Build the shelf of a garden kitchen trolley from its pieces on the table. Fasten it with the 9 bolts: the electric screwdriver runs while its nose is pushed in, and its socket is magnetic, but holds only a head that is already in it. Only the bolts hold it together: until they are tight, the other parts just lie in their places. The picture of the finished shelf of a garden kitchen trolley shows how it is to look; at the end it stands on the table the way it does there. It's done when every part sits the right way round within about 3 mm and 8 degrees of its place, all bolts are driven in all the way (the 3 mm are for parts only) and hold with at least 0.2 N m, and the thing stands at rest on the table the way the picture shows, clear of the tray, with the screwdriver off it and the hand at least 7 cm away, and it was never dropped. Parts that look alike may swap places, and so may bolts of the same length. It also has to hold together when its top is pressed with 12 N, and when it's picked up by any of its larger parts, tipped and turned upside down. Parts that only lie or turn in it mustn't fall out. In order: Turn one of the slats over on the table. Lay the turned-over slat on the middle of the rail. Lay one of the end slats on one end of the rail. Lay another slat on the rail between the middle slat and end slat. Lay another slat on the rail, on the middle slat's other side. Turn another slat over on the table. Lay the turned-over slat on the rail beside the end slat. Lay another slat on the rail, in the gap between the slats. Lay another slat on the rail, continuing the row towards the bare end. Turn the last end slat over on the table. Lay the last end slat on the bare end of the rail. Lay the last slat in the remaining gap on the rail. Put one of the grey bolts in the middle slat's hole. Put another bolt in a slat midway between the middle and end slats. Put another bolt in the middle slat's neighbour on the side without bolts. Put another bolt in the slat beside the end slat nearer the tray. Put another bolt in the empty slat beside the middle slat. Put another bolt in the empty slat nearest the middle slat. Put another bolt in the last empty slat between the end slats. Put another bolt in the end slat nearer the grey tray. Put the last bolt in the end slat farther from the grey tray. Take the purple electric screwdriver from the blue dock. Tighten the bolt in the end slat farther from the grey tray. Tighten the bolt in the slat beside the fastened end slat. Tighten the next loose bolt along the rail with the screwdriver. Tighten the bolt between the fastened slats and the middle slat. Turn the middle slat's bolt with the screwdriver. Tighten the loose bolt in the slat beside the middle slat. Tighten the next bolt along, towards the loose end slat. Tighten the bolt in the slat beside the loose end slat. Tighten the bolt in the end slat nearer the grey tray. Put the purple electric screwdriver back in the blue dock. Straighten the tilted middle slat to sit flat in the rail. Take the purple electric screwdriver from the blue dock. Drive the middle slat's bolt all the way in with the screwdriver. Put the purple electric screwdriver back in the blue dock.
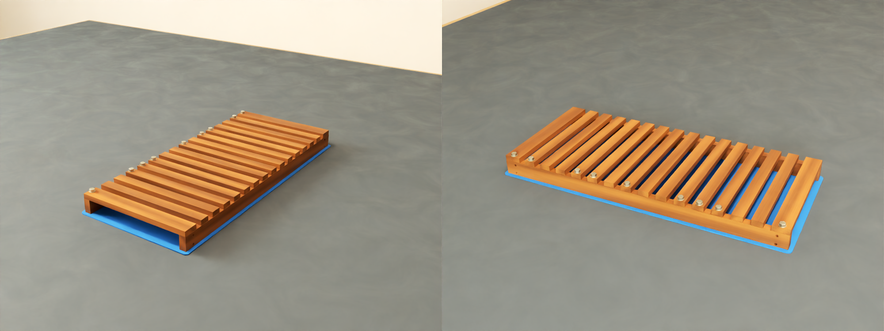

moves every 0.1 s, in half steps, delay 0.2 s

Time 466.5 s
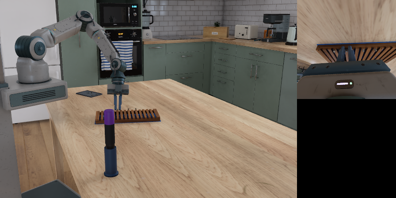C515 R461622640501590457599505513010e408512709

hold
hold
hold
hold
